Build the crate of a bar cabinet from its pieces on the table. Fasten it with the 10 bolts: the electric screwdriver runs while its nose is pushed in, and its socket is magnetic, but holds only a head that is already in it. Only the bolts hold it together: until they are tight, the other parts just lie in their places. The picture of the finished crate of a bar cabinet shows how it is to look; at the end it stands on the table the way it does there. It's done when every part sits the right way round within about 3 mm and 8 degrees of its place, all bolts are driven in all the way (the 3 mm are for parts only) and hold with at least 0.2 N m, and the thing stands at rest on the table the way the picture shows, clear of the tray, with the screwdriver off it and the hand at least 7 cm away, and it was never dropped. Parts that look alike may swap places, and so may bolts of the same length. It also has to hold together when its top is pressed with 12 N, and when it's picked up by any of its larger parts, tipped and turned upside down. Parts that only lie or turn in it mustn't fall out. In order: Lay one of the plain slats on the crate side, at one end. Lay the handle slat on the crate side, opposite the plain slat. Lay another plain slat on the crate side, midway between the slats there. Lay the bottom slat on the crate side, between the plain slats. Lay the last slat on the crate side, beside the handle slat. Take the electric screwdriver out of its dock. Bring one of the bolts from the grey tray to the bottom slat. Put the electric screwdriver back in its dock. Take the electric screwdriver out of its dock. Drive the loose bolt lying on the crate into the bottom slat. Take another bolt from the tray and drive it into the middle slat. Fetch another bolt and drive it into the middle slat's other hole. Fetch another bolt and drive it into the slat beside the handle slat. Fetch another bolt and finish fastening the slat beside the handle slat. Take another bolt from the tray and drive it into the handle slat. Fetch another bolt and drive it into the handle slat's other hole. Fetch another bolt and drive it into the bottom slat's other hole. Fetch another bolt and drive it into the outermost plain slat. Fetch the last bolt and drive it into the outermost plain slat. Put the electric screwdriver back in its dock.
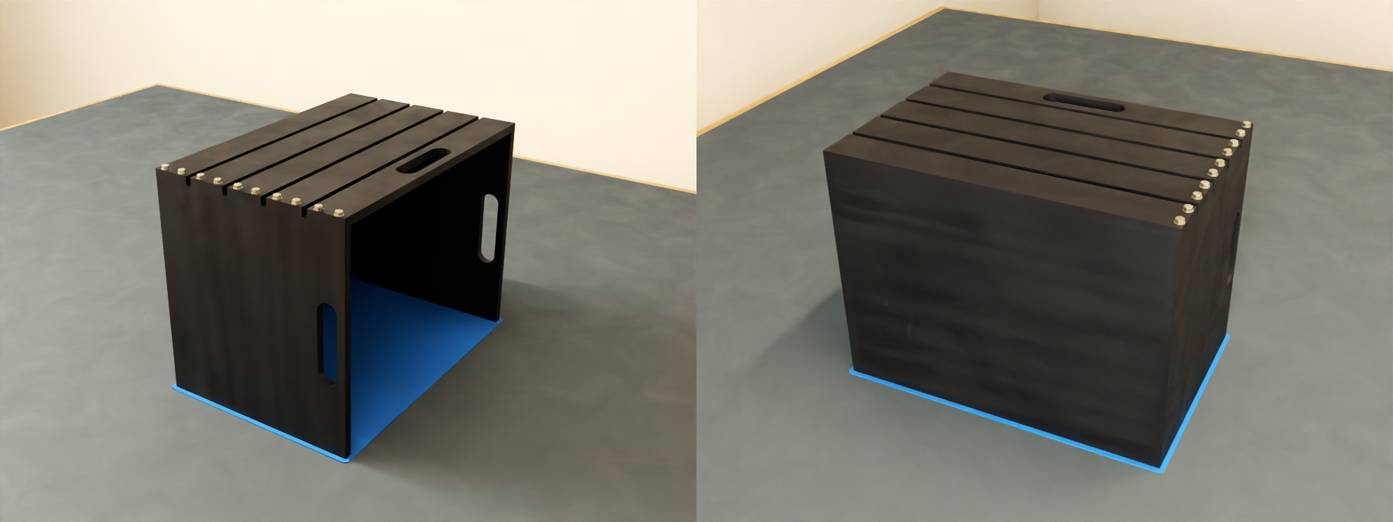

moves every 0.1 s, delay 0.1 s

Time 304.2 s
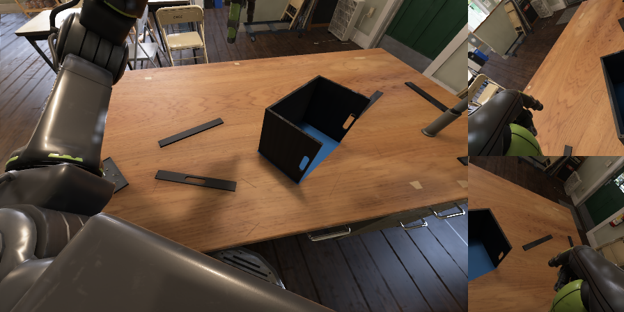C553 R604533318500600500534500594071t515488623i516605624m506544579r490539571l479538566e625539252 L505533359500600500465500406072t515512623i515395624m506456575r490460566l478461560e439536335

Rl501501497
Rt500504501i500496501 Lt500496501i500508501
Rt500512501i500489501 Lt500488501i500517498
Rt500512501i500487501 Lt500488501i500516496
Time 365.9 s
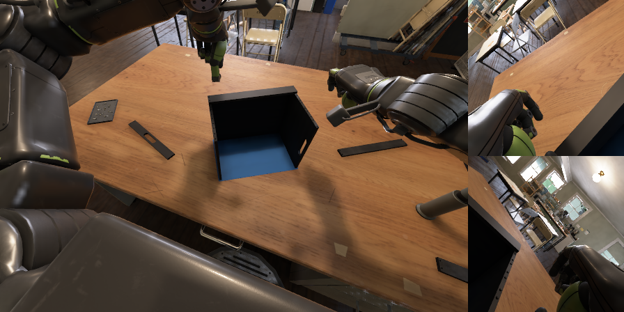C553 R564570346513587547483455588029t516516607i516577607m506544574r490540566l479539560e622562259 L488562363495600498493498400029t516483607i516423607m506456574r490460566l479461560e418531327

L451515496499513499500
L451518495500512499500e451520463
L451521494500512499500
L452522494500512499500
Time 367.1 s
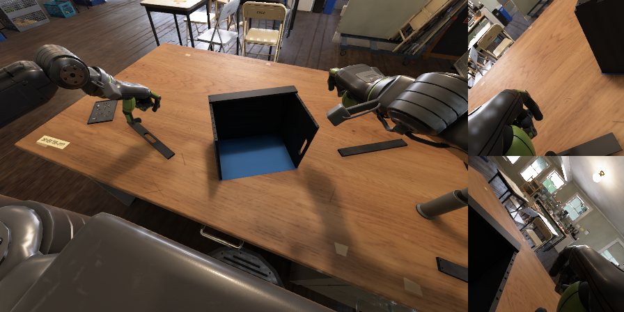C553 R564570347513587547483455588029t516516607i516577607m506544574r490540566l479539560e622561260 L431596359499600499445499417029t516483607i516423607m506456574r490460566l479461560e375552279

L472539496501508500500
L473535497500507500500
L480526498500505500500
L488516498500503500500
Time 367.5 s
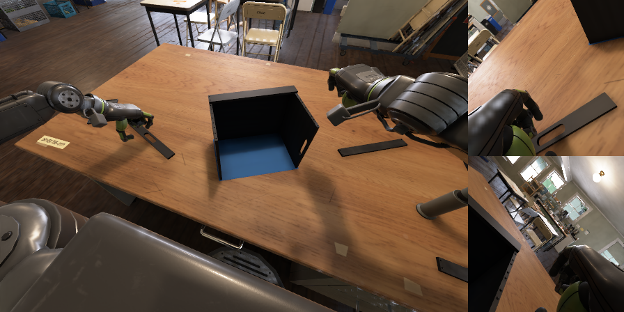C553 R564570347513587547483455588029t516516607i516577607m506544574r490540566l479539560e622561260 L419613357499600500436499423029t516483607i516423607m506456574r490460566l479461560e373552273

L496506499
hold
hold
hold
hold
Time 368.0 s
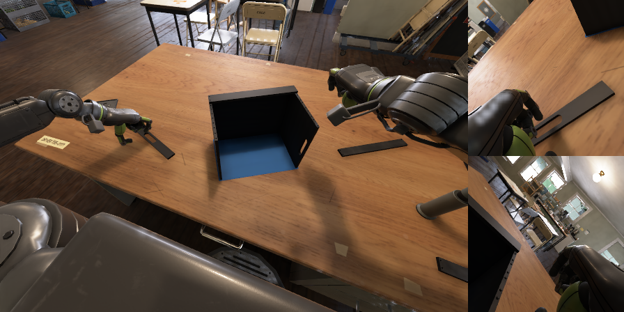C553 R564570347513587547483455588029t516516607i516577607m506544574r490540566l479539560e622561260 L417616357499600500435499424029t516483607i516423607m506456574r490460566l479461560e373552272

hold
hold
hold
hold
hold
hold
hold
hold
L500499499
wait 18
L501499500
L502502505500501500500
L504506510
L507511516
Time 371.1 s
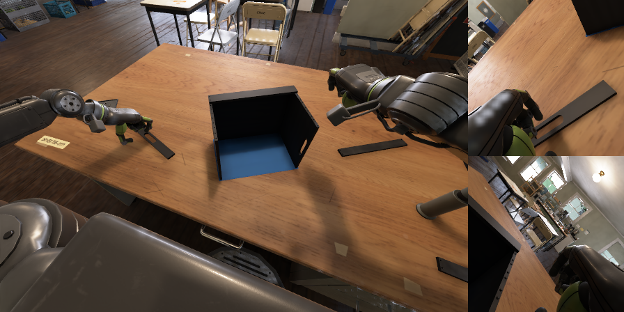C553 R564570347513587547483455588029t516516607i516577607m506544574r490540566l479539560e622561260 L418616359499600500434499425029t516483607i516423607m506456574r490460566l479461560e373552273

L508514519
L506515517501501500500
L504515511
L502513504
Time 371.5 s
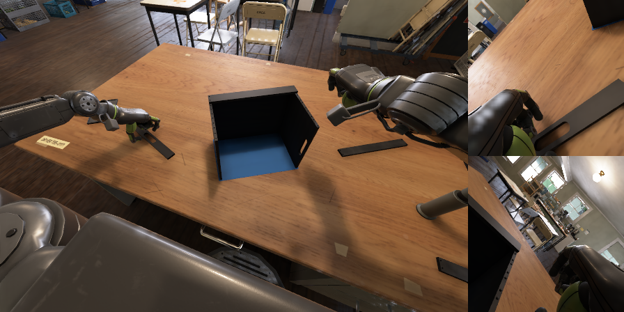C553 R564570347513587547483455588029t516516607i516577607m506544574r490540566l479539560e622561260 L420623366499600500434499425029t516483607i516423607m506456574r490460566l479461560e375553282

L501511500
L500508499
L501504499
L501501499
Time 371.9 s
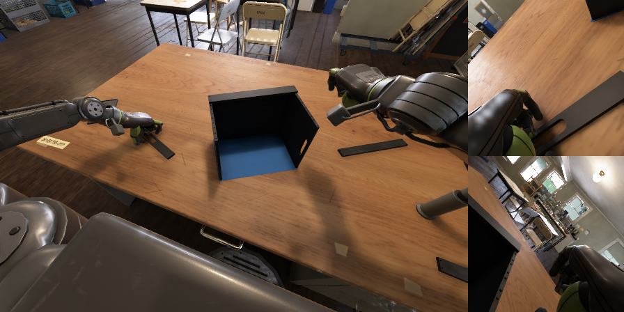C553 R564570347513587547483455588029t516516607i516577607m506544574r490540566l479539560e622561260 L420628367499600500434500425029t516483607i516423607m506456574r490460566l479461560e377553285

hold
Lt502493500i501507501
Lt502487500i501512501
Li501512501
Li502512500
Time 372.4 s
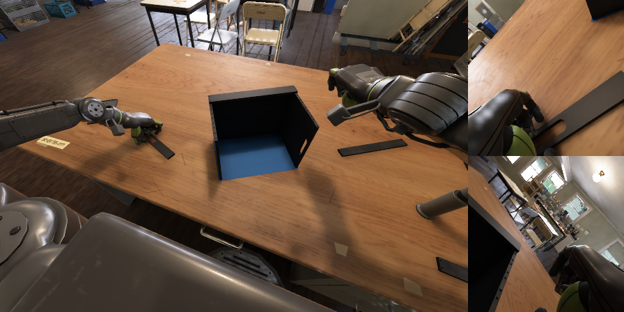C553 R564570347513587547483455588029t516516607i516577607m506544574r490540566l479539560e622561260 L420628367500600501434500425020t517477607i517429608m506456574r490460566l479461560e376553285

Lt499505499i500501499
Lt499502498i500503497m500500498r500500498l500500498
Lt500497497i501505496m500500497r500500497
Li501505498m500500497l501500497
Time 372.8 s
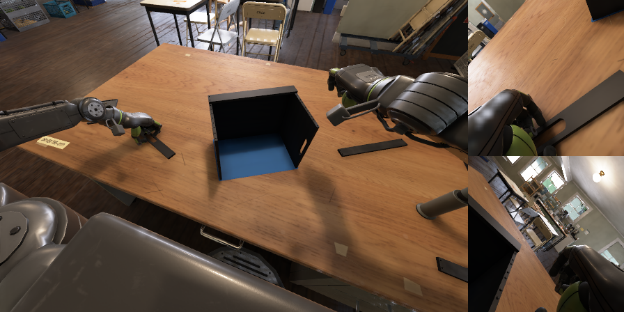C553 R564570347513587547483455588029t516516607i516577607m506544574r490540566l479539560e622561260 L420628367500600500434500425018t517477607i517433607m506456574r490460566l479461559e376553285

Lt501493499i501507499m500500497r500500497
Li501508498m500500497r500500497l501500497
Lt501493498m500500497
Li501508497m500500497r500500497l500500498
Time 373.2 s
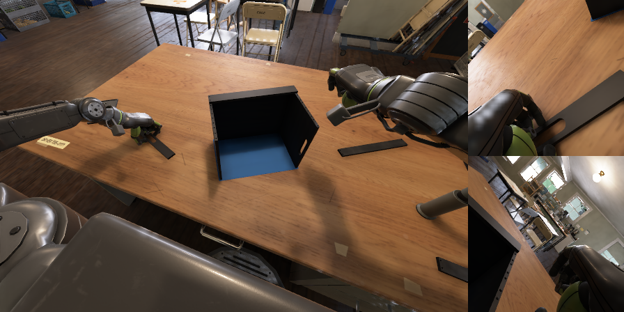C553 R564570347513587547483455588029t516516607i516577607m506544574r490540566l479539560e622561260 L420628367499600500434500425016t517476607i517433607m506456570r490460562l479461556e377553285

Lt501494497m500500497l500500498
Lm500500497r500499497l500500498
Lm500500497l500499498
Lr500499498
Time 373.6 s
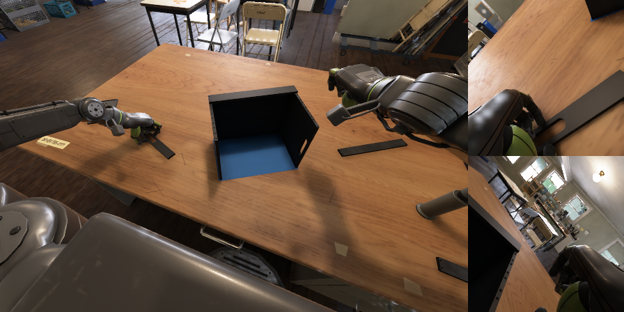C553 R564570347513587547483455588029t516516607i516577607m506544574r490540566l479539560e622561260 L420628367499600500434500425016t517475607i517433607m506456566r490460559l479461553e377553285

Lm500499498r500499499
Lr500499499l500499499
Lr500499499
Lr500499499
Lr500499499l500499500
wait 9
Lt501494498
R502499495498500502500 L500496499i501508498
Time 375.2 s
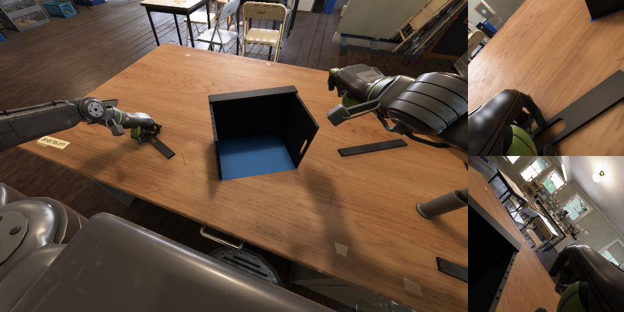C553 R564570347513587547483455588029t516516607i516577607m506544574r490540566l479539560e622561260 L420628367499600500434500425016t517475607i517433607m506455563r490457556l478458551e377553285

R505499490497499504500 L500491499t501495498
R507499482494499506500 L501482499
R508500474492499509500 L502474499i501507497
R510499470490499511500 L506468500499499500500
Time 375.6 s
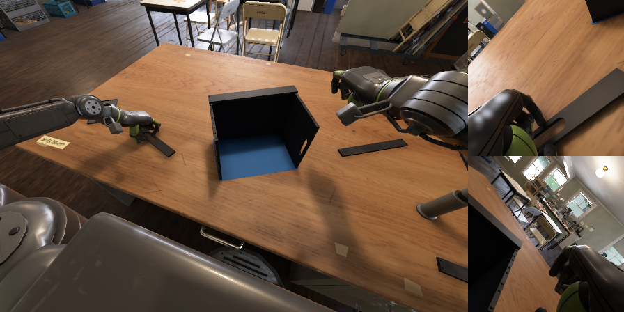C553 R565570342508590542485459590029t516516607i516577607m506544574r490540566l479539560e624561256 L420625367500600500434500425016t518476607i517433608m506455563r490457556l478458551e376553284

R511501468489499512500 L513465501498499498500
R511501468489499512500 L524463502496500497500
R512501468489499512500 L532459502495500496500
R512501470489498511500 L536458502494499496500
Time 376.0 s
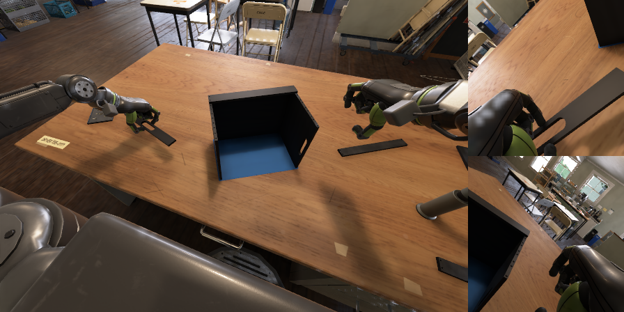C553 R569571329492595528489471595029t516516607i516577607m506544574r490540566l479539560e629559244 L426610367502600497434499425016t518475607i517433608m506455563r490457556l478458551e376552285

R511501473490499511500 L537458501494498496500
R509501479492499508500 L538458500493499496500e511492523
R506500485495499506500 L537458499493499496500
R503500492 L535458499494498497500
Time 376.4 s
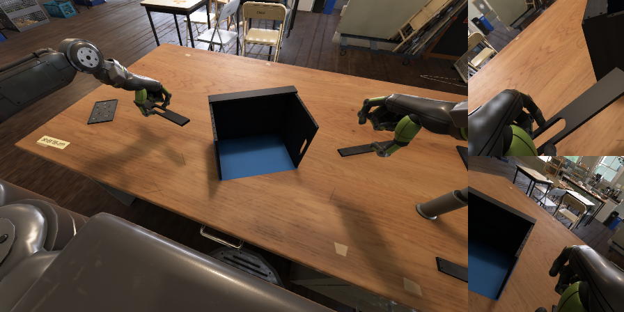C553 R572572317477596515491483598029t516516607i516577607m506544574r490540566l479539560e632558232 L441593368508599488435496424016t518475607i517433608m506455563r490457556l478458551e380551293

R501500497499500501500 L533459498494498498500e515487524
Re500500502 L534459496493498498500
L537460494493498498500e520481524
L540463491493498500500
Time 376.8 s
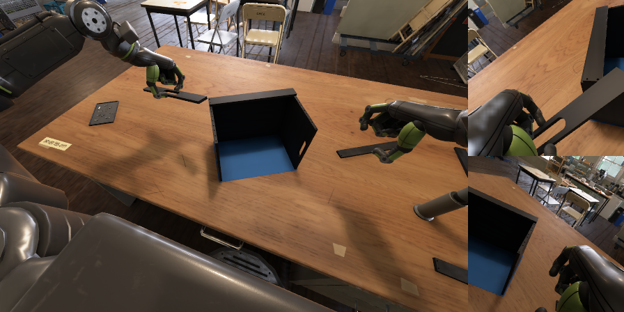C553 R573572315474596513491484598029t516516607i516577607m506544574r490540566l479539560e632558229 L456577367513597479437492423016t518475607i517433608m506455563r490457556l478458551e386547304

R501497499500500500500 L542460490494497501500
L544467487493496502500
L544469485493495502500t499496498
L545471482493494503500
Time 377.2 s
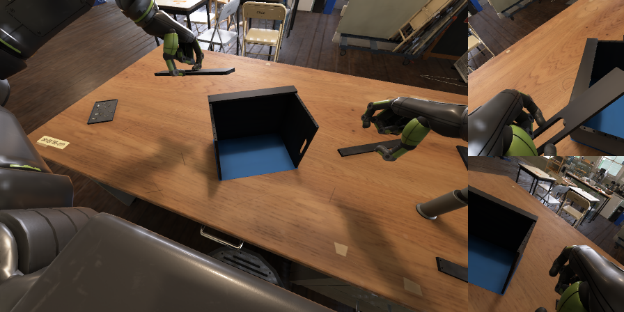C553 R573571315474596512491485599029t516516607i516577607m506544574r490540566l479539560e632557230 L474560362513594470441482421016t518475607i517434608m506455563r490457556l478458551e397536314

L545472479494492505500
L546473476496490507500e538467514
L545475474498488508500
L544480471500485509500
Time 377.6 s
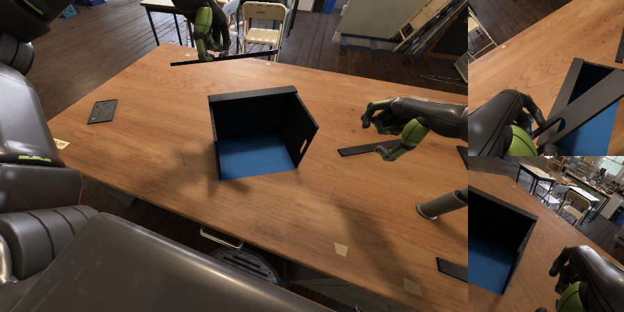C553 R573572315474596512491485599029t516516607i516577607m506544574r490540566l479539560e632557230 L493549353510592463452471417016t517475607i517434608m506455563r490457556l478458551e412525322

L541488469503483511500
L536501469507481511500e541467496
L530515471511479510500
L523530475513479507500
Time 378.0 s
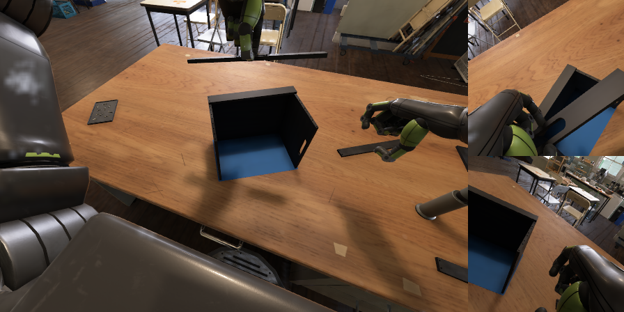C553 R573572315474596512491485599029t516516607i516577607m506544574r490540566l479539560e632557230 L511544341504595469479470407016t517475607i517434608m506455563r490457556l478458551e429511322

L518541479515480506500
L513546484515483504500
L510545488514486502500
L506539491509491501500e528500502
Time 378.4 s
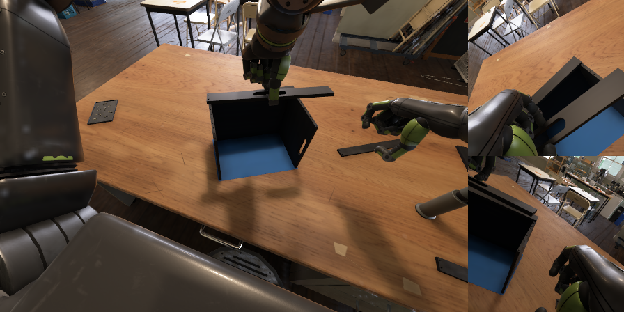C553 R573572315474596512491485599029t516516607i516577607m506544574r490540566l479539560e632557230 L519561333500600490509490401016t517475607i517434608m506455563r490457556l478458551e445504322

L501530494505495500500
L498520497
L498512499
L499505499
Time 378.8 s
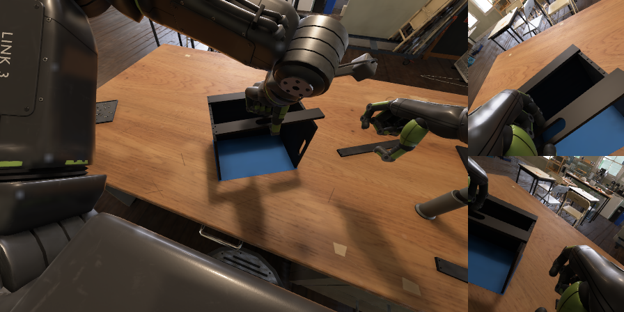C553 R572572315474596512491485598029t516516607i516577607m506544574r490540566l479539560e631557230 L521574331500600500518500402016t517475607i517434608m506455563r490457556l478458551e453506323

L499501499
hold
hold
hold
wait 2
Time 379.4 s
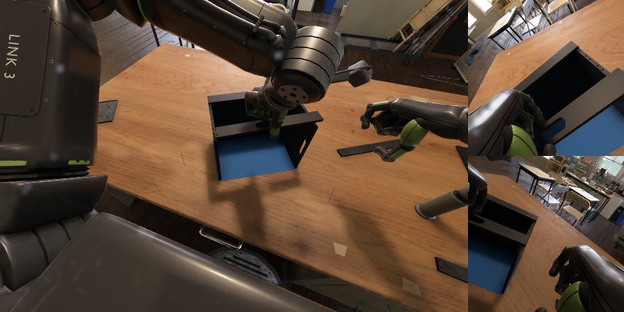C553 R573572315474596512491485599029t516516607i516577607m506544574r490540566l479539560e632557230 L521577331500600499518499402016t517475607i517434608m506455563r490457556l478458551e454507323

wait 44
L498501499500500501500
L497504499500500502500
L497505499499501502500
L497505499499502502500
L497504500499501502500
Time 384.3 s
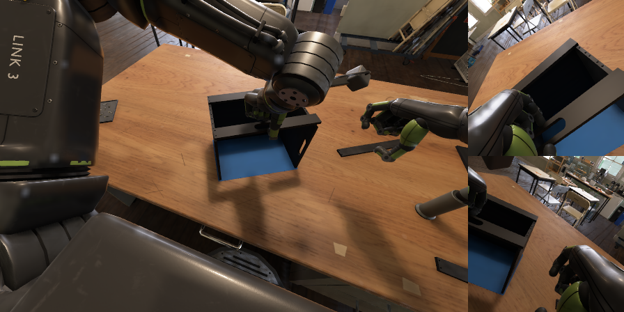C553 R573572315474596512491485599029t516516607i516577607m506544574r490540566l479539560e632557230 L520578331498600499517499401016t517475607i517434608m506455563r490457556l478458551e454507324

L497503500500500502500
hold
hold
hold
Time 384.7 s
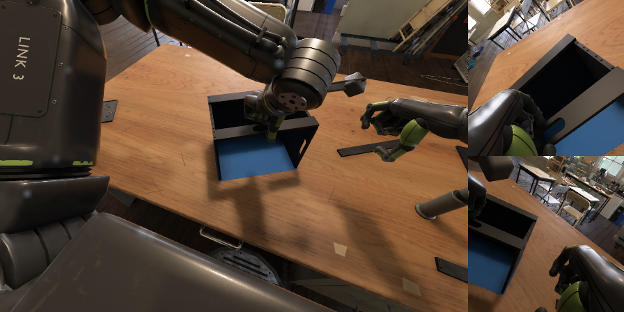C553 R572572315474596512491485599029t516516607i516577607m506544574r490540566l479539560e632557230 L519580331495600498516499401016t517475607i517434608m506455563r490457556l478458551e455508324

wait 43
L499499499499500501500
L499498498
L499498499499500501500
L499498500500501501500
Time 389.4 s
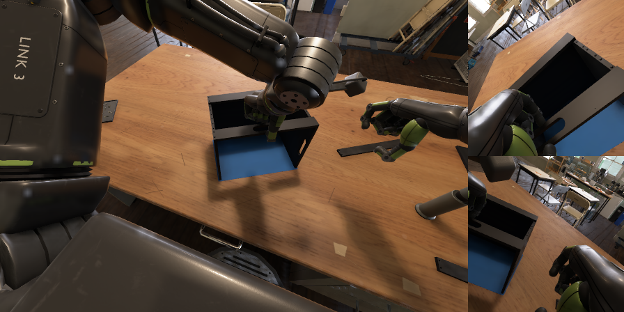C553 R573572315474596512491485599029t516516607i516577607m506544574r490540566l479539560e632557230 L520580330494600497516498401016t517475607i517434608m506455563r490457556l478458551e455508324

hold
L499499499500501501500
hold
hold
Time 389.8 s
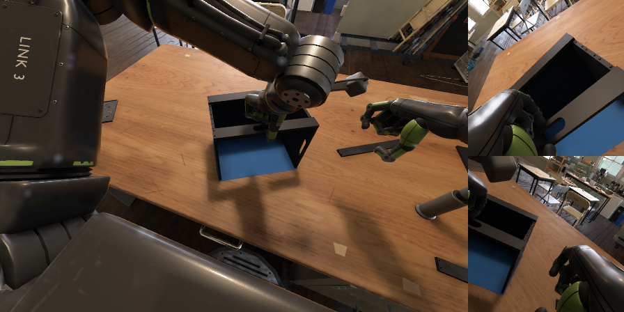C553 R573572315474596512491485599029t516516607i516577607m506544574r490540566l479539560e632557230 L520579331493600497515498401016t518475607i517434608m506455563r490457556l478458551e456508324

L499499500500499500500
L499500499
hold
hold
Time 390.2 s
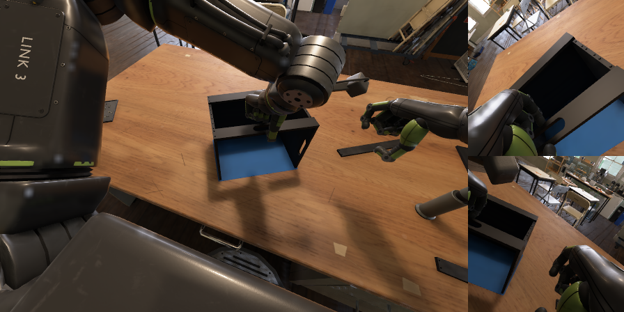C553 R573572315474596512491485599029t516516607i516577607m506544574r490540566l479539560e632557230 L520580330492600497516498401016t517475607i517434608m506455563r490457556l478458551e456508324

hold
hold
hold
hold
hold
hold
hold
hold
hold
hold
hold
hold
hold
hold
hold
hold
hold
hold
hold
Li501508496
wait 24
L498500500
L498501501500501499500
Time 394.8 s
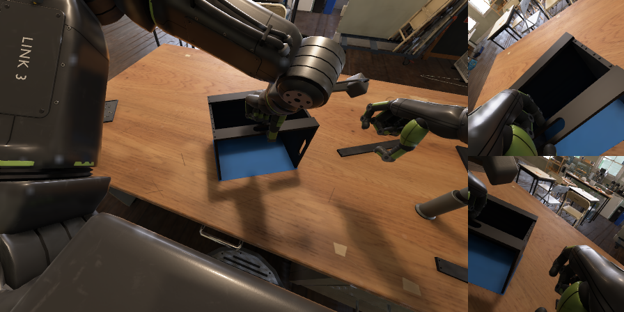C553 R573572315474596512491485599029t516516607i516577607m506544574r490540566l479539560e632557230 L520580330492600497516498401016t517475607i517434608m506455563r490457556l478458551e456508324

hold
Lt499497499i501506498
Lt500499499i501502499
Lt500501500i500499500
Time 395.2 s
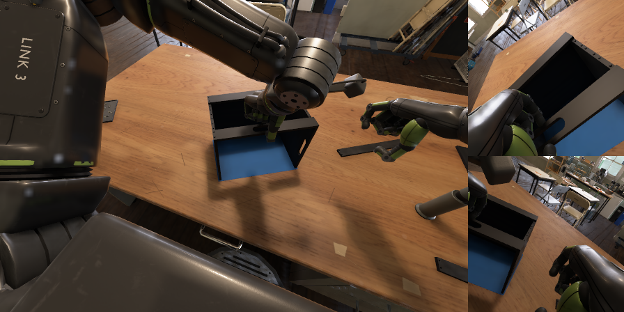C553 R573572315474596512491485599029t516516607i516577607m506544574r490540566l479539560e632557230 L519580331493600497515498401016t517475607i517434608m506455563r490457556l478458551e455508324

Lt500503500i500497500
Lt499506501i499495500
Lt499503500i499495500m500501504r500501504l500501503
Lm500502507r500502506l500501504
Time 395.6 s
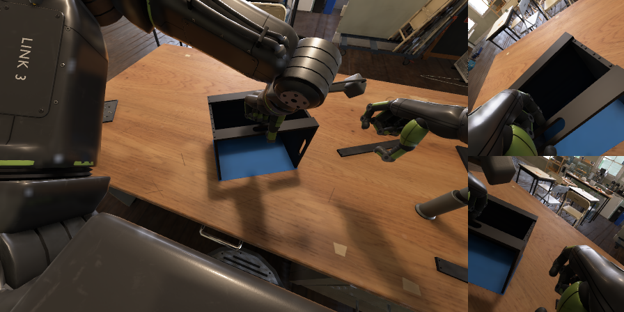C553 R572572315474596512491485599029t516516607i516577607m506544574r490540566l479539560e632557230 L519580331493600497515498401019t517477607i517432608m506455563r490457556l479458551e455508324

Lt500499499m500502507r500503507l500501504
Lt500500499i500498500m500500506r500501506l500501504
L499496499m500499505r500500504l500501504
L499492499t499503500i499496500l500501503
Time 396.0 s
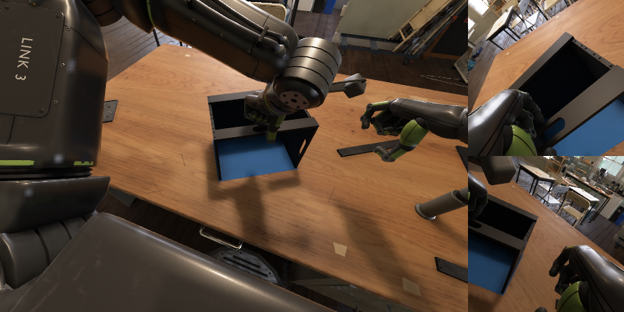C553 R572572315474596512491485599029t516516607i516577607m506544574r490540566l479539560e632557230 L519580331493600497515498401022t517479607i517427608m506457571r490460563l479460556e455508324

L498482499t499504500r500500501
L498474499r500500501l500501501
L499474499
L499479500e497490492
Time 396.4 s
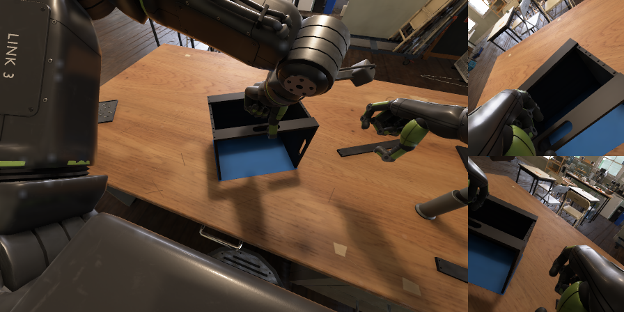C553 R572572315474596512491485599029t516516607i516577607m506544574r490540566l479539560e632557230 L519573331493600497515498401028t516483607i516424608m506456574r490460566l479461559e454506323

L499488500
L499495499i500499500
hold
hold
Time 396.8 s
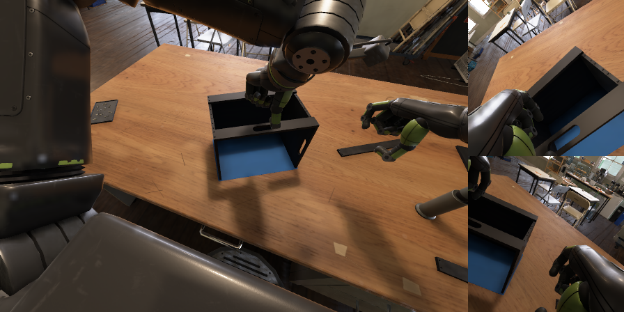C553 R573572315474596512491485599029t516516607i516577607m506544574r490540566l479539560e632557230 L520568331493600497515498401029t516483607i516423608m506456574r490460566l479461560e453503321

hold
hold
L499499500
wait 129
R498498499
R496493500501500503500 L495498501
